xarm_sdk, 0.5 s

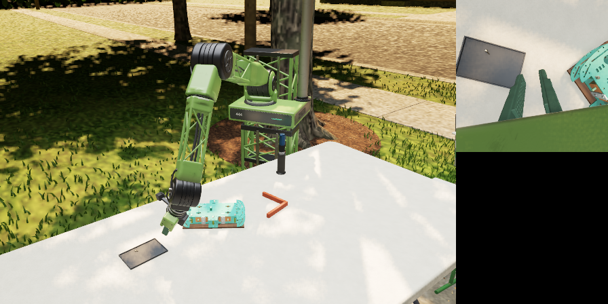R 945 -10 818, -15 -49 -86, -98 -5 20, 26. Base. Camera 1864 714 1641, -81 -41 -41, -44 90 -2
arm.set_servo_cartesian([945.4, -10.1, 818.3, 166.9, -28.3, -80.9])
arm.set_gripper_position(215)
base.move(0.0, 0.0, 0.0)

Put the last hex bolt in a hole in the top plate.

arm.set_servo_cartesian([1004.9, -56.1, 797.2, 175.2, -8.4, -68.6])
